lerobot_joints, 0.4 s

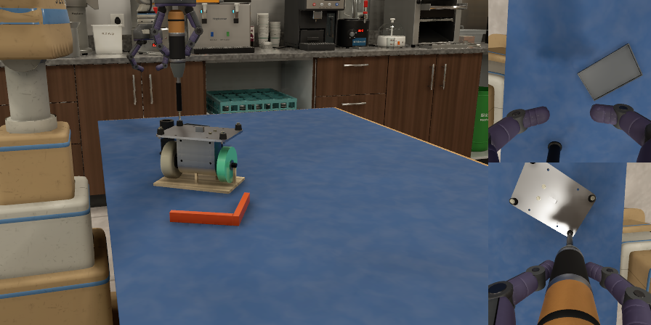R joints 127 34 -117 116 -71 24 -4, 356 -249 1057, 0 2 -100, -99 12 0, 29, tips 0 -23 146, 0 23 146. L joints 107 33 -111 117 -72 6 8, 345 228 960, 0 -1 -100, 97 25 0, 39, tips 0 28 130, 0 -28 131. Torso joints 548. Base. Camera 157 -1473 1139, 27 92 -27, 96 -28 0
{"right_j1.pos": 127.0, "right_j2.pos": 34.1, "right_j3.pos": -117.1, "right_j4.pos": 116.2, "right_j5.pos": -70.9, "right_j6.pos": 23.8, "right_j7.pos": -3.6, "right_grip.pos": 23, "right_thumb_x.pos": 0.0, "right_thumb_y.pos": -22.9, "right_thumb_z.pos": 145.9, "right_index_x.pos": 0.0, "right_index_y.pos": 22.8, "right_index_z.pos": 145.9, "left_j1.pos": 106.6, "left_j2.pos": 32.6, "left_j3.pos": -111.3, "left_j4.pos": 117.0, "left_j5.pos": -72.2, "left_j6.pos": 6.1, "left_j7.pos": 7.5, "left_grip.pos": 31, "left_thumb_x.pos": 0.0, "left_thumb_y.pos": 28.4, "left_thumb_z.pos": 130.2, "left_index_x.pos": 0.0, "left_index_y.pos": -27.6, "left_index_z.pos": 130.6, "t1.pos": 548.1, "forward.pos": 0.0, "left.pos": 0.0, "turn_left.pos": 0.0}

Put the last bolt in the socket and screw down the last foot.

{"right_j1.pos": 126.7, "right_j2.pos": 34.0, "right_j3.pos": -117.1, "right_j4.pos": 116.3, "right_j5.pos": -70.8, "right_j6.pos": 23.5, "right_j7.pos": -3.4, "right_grip.pos": 11, "right_thumb_x.pos": 0.0, "right_thumb_y.pos": 0.2, "right_thumb_z.pos": 136.8, "right_index_x.pos": 0.0, "right_index_y.pos": -10.9, "right_index_z.pos": 129.1, "left_j1.pos": 106.6, "left_j2.pos": 32.6, "left_j3.pos": -111.4, "left_j4.pos": 117.0, "left_j5.pos": -72.2, "left_j6.pos": 6.1, "left_j7.pos": 7.5, "left_grip.pos": 31, "left_thumb_x.pos": 0.0, "left_thumb_y.pos": 28.6, "left_thumb_z.pos": 130.2, "left_index_x.pos": 0.0, "left_index_y.pos": -27.3, "left_index_z.pos": 130.4, "t1.pos": 548.2, "forward.pos": 0.0, "left.pos": 0.0, "turn_left.pos": 0.0}
